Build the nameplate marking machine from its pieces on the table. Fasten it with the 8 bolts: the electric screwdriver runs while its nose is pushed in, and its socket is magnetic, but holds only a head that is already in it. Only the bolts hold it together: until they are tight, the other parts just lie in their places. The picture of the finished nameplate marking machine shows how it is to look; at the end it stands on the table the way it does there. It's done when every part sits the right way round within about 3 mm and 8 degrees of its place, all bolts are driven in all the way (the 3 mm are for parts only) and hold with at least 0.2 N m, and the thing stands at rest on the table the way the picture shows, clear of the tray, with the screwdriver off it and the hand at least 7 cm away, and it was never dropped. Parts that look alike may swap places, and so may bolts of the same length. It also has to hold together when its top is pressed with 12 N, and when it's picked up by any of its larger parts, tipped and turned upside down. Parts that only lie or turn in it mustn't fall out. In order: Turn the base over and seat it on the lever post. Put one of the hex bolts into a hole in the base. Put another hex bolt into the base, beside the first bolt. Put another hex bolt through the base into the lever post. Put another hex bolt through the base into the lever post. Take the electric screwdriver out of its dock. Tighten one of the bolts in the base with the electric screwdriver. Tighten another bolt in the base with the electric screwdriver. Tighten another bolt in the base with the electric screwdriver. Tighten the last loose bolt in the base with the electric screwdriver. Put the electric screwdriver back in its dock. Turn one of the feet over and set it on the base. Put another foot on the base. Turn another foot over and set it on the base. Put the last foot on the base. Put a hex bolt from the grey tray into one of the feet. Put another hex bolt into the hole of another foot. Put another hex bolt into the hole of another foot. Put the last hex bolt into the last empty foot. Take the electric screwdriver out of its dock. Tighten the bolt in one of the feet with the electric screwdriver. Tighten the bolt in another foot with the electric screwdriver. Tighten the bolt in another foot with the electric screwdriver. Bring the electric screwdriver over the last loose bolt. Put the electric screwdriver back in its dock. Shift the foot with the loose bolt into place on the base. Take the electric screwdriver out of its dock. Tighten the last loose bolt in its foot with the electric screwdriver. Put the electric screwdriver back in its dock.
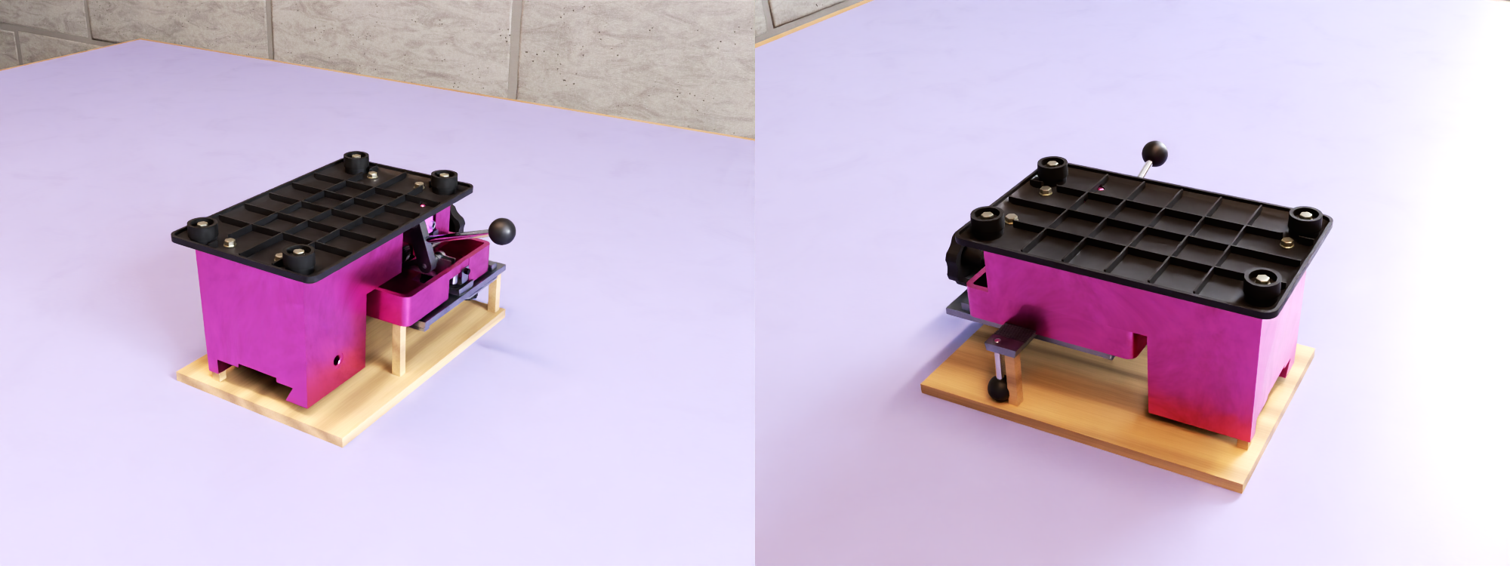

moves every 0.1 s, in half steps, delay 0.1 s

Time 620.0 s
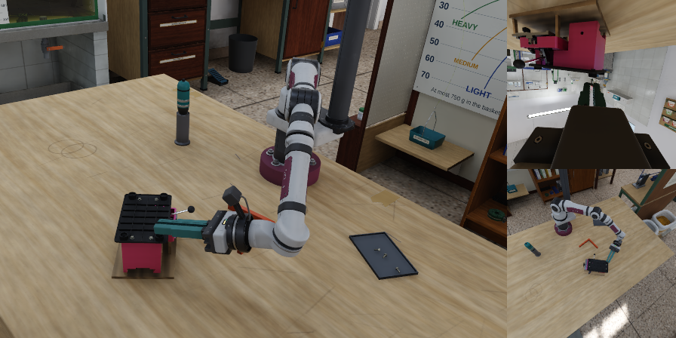C529 R464642444406521529471500404006

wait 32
R500502500
R500506500
R500506500
R500504500
R500504500
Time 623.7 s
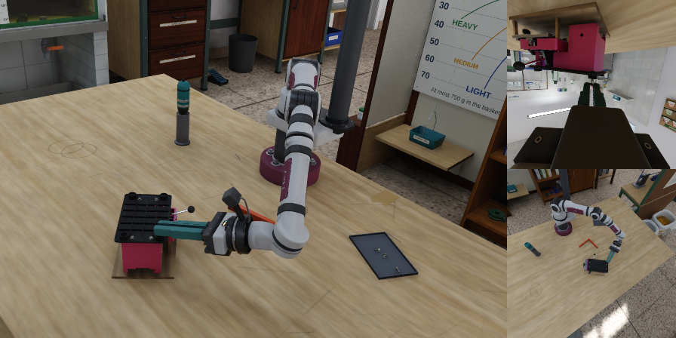C529 R464643444406521529471500404006

hold
R500502500
R500502500
R500504500
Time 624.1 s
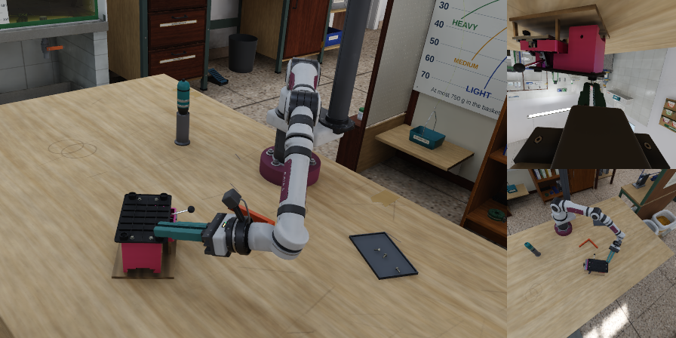C529 R464644444406521529471500404006

R500504500
hold
R500502500
hold
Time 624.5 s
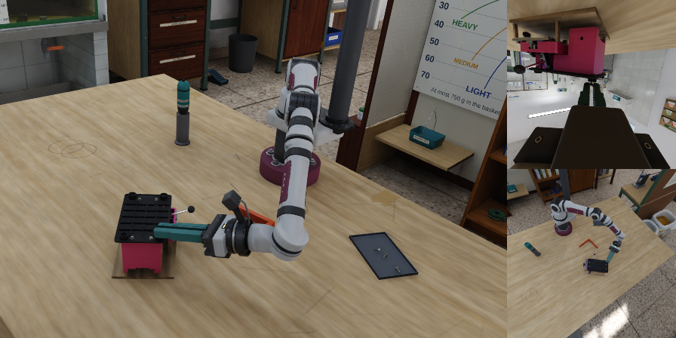C529 R464645445406521529471500404006

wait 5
R500500500500500500515
R500500500500500500504
hold
hold
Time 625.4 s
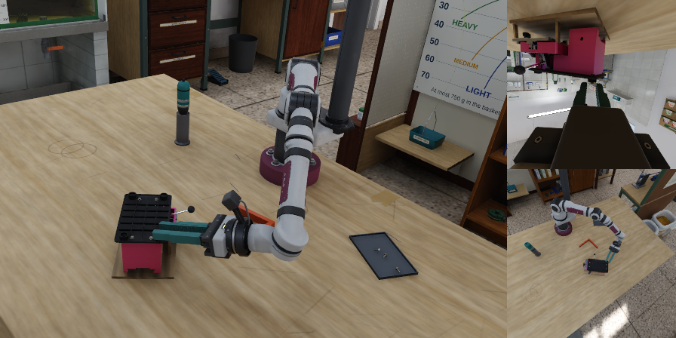C529 R464645445406521529471500404020

hold
hold
hold
hold
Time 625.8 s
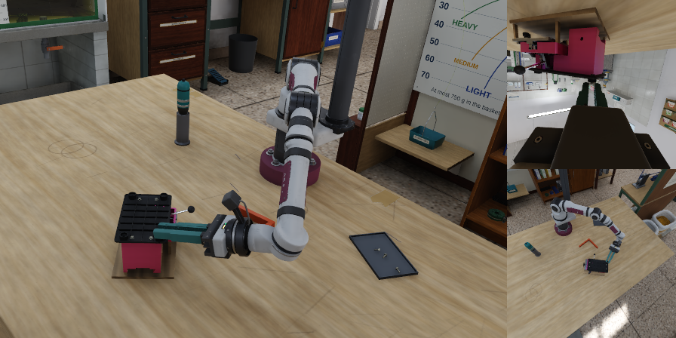C529 R464645445406521529471500404010

hold
hold
hold
hold
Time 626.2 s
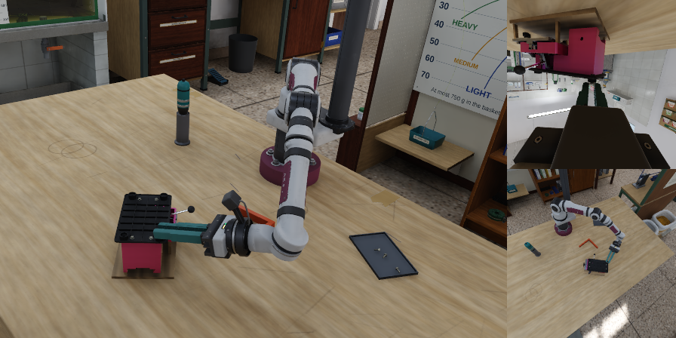C529 R464645445406521529471500404010

hold
hold
hold
hold
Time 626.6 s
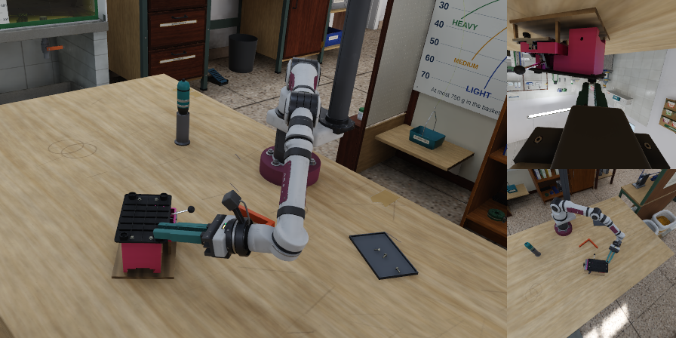C529 R464645445406521529471500404010

hold
hold
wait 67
R502490498
R504478498
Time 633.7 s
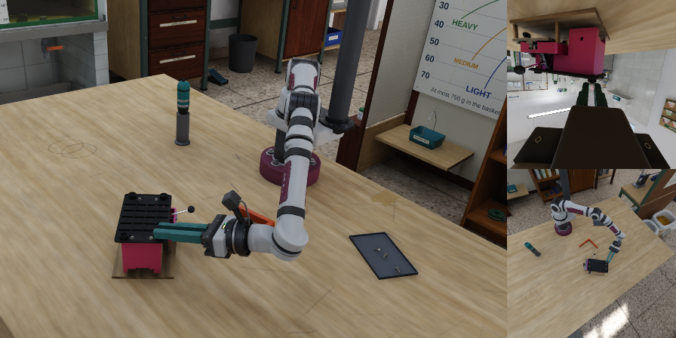C529 R464645445406521529471500404010

R526470502496504494500
R554470507488510488500
R582476511482516482500
R602484517478518476514
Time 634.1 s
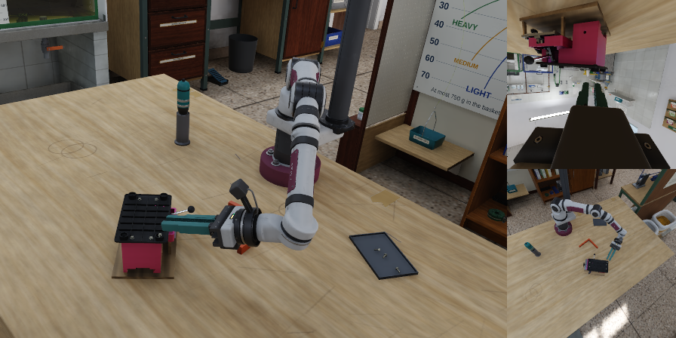C529 R470639445408526530468498405010

R610494519476520474500
R610504517476522474500
R610508517476524474500
R610510519476522472500
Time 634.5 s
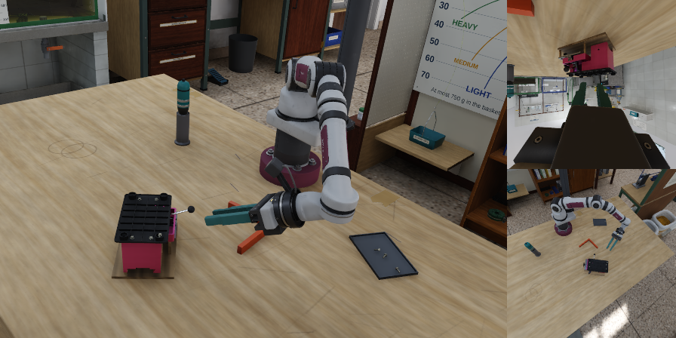C529 R492638448419546535455489411024

R610514521476522472500
R610516519476522472500
R608518517476522472500
R612518517476522472500
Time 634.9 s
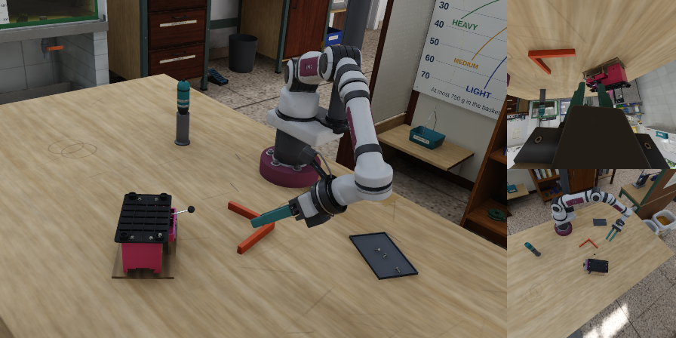C529 R515640451434566536440483422024

R612518519476522472500
R610520519476522472500
R606524519476522472500
R604526517476520472500
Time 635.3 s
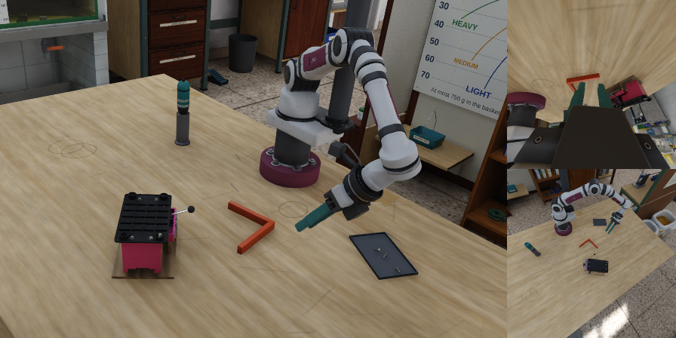C529 R538644455453583531426483435024

R606530517476520472500
R608532515476520472500
R608534515476520472500
R608536517476520472500
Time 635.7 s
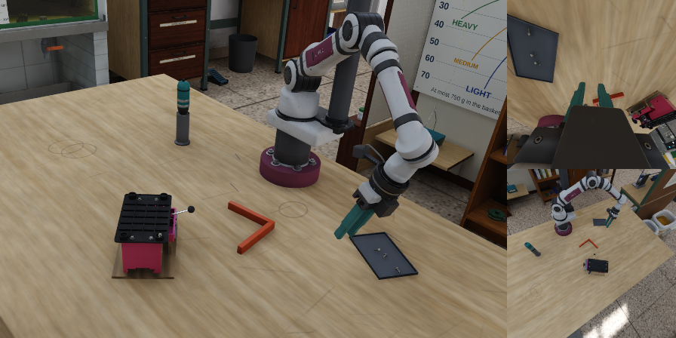C529 R560650458473594521416487448024

R604540519478520474500
R598544519480518476500
R580544513482514480500
R560540505486510484500
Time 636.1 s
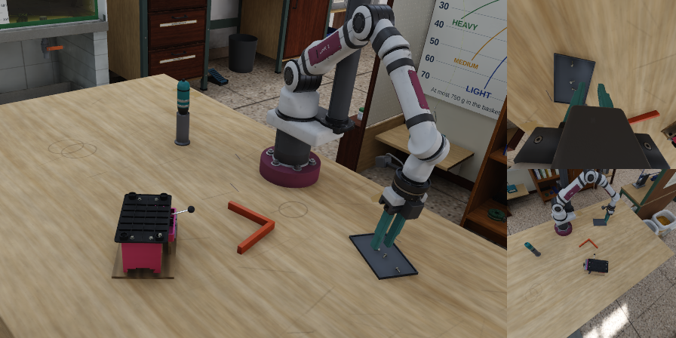C529 R581659462491599507408494461024

R538536502492508488500
R522530502496506492500
R510522500498502494500
R504514500
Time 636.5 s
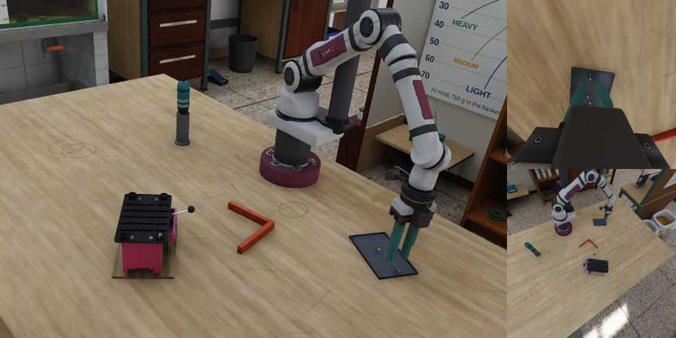C529 R590666462498600501405499467024

R502508500
hold
hold
hold
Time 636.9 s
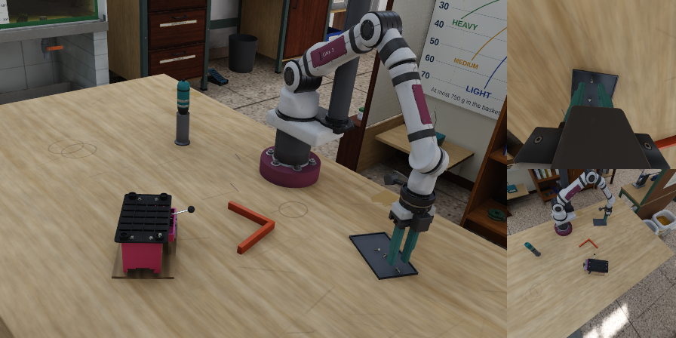C529 R591668462500600500405500467024

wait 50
R500502500500500500486
R500504500
R500506502
R500508502
R498510500
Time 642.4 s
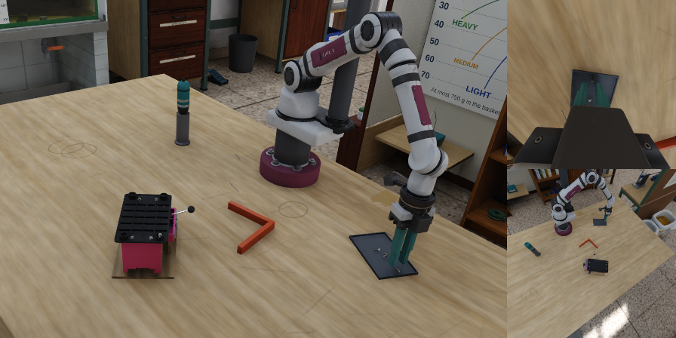C529 R591669462500600500405500467010

R498510498
R498508500
R500506500
R500506500
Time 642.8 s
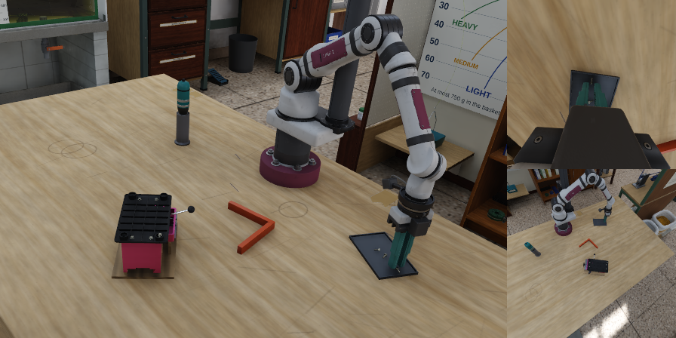C529 R591671463500600500405500467010

R500506500
R500506500
R500504500
R500504500
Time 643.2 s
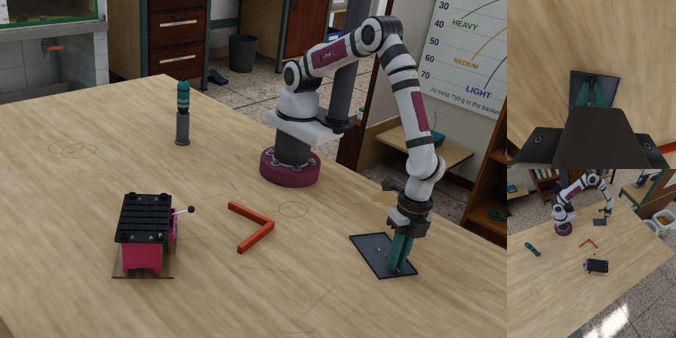C529 R591672463500600501405500467010

R500504502498500500490
hold
R500502500
hold
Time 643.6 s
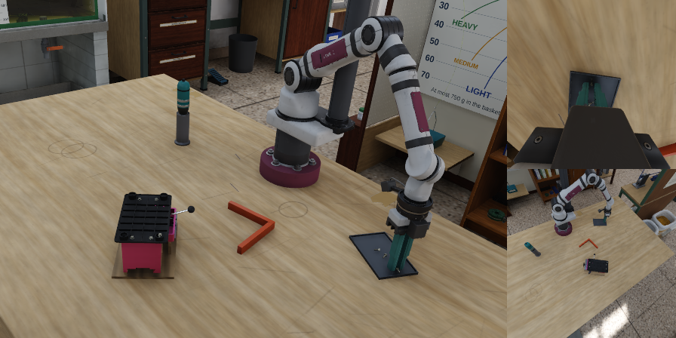C529 R591673463500600499405500467009

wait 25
R500500500
R500492500
R500480500
R486462502504496504500
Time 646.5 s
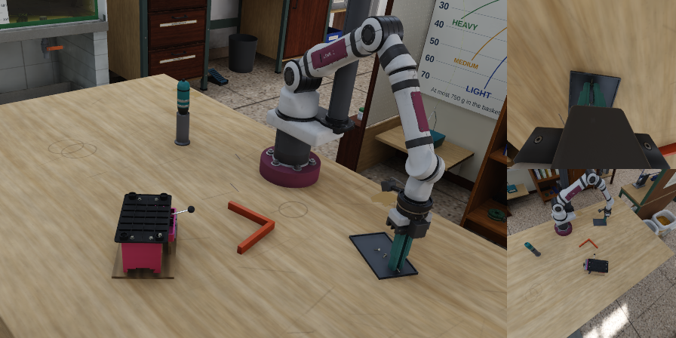C529 R591672463500600500405500467006

R468444504506490510500
R444440505510484518500
R422444509514480524500
R408452511516476528500
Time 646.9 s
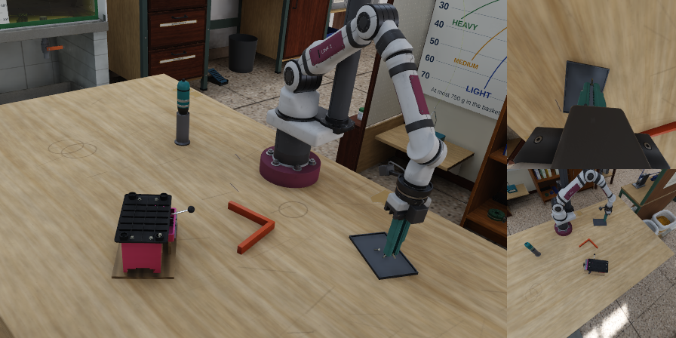C529 R584662463494600503408496461006

R400456511516474530500
R396460511516472532500
R396462511516472534500
R394466513518472534500
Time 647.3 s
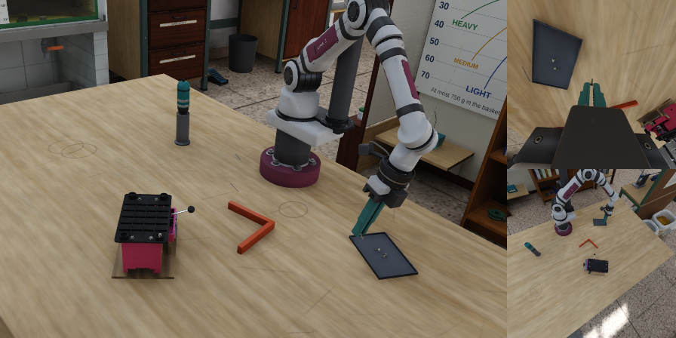C529 R564653466474596510419484444006

R392470513518472534500
R392472513518472534500
R396472515516472532500
R394472515516472532500
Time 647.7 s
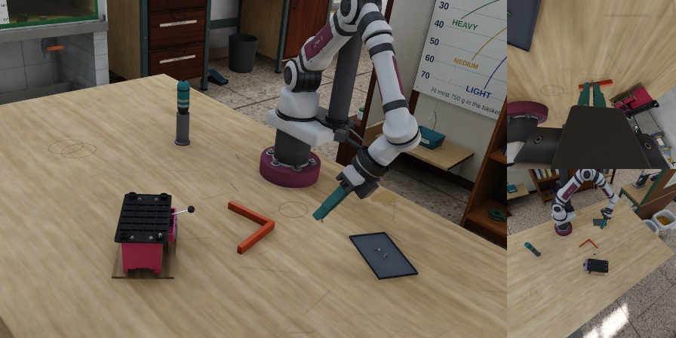C529 R542646469451586514437476427006

R394476513518470534500
R394480511518470534500
R394482513518470534500
R396482513516470534500
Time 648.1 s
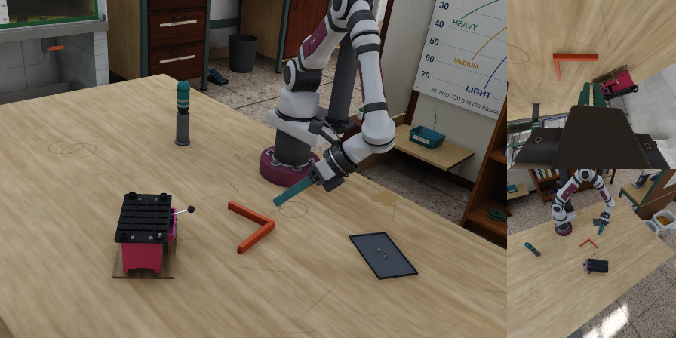C529 R519641472431572511459474412006

R398484513516470534500
R398486511516470532500
R394486511518470532500
R394490511518472534500
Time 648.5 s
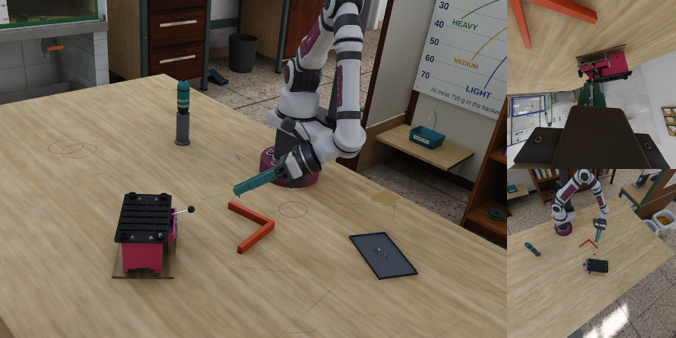C529 R497638475416554502484479403006

R396494511516472534500
R402500513516472530500
R410504513514474528500
R422510509512478524500
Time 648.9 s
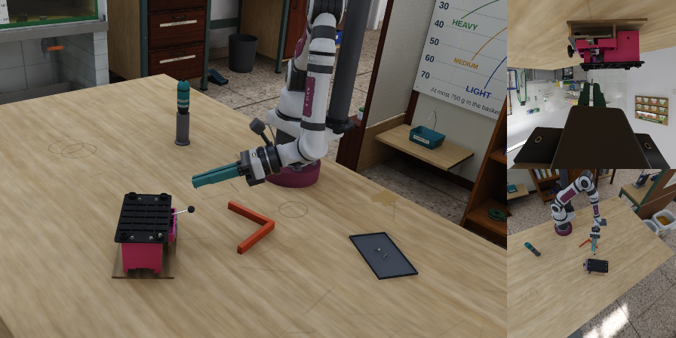C529 R475637477407534489508490401006

R438518507510482518500
R458522506506486512500
R478522504504492506500
R492518502
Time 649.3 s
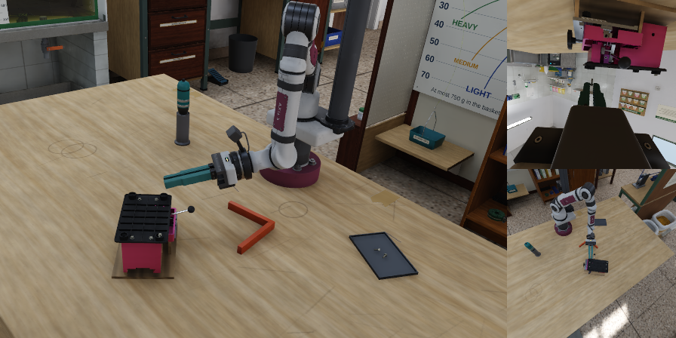C529 R462640479405522479522499402006

R496512502500500502500
hold
R500504500
hold
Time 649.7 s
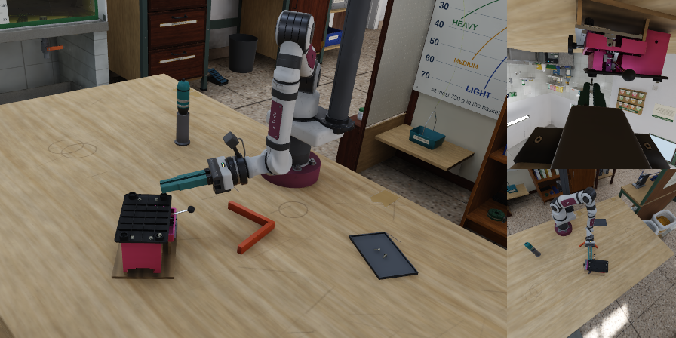C529 R460642479405521478523500403006

R500500500
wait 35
R500502500
R502504502
R502506502
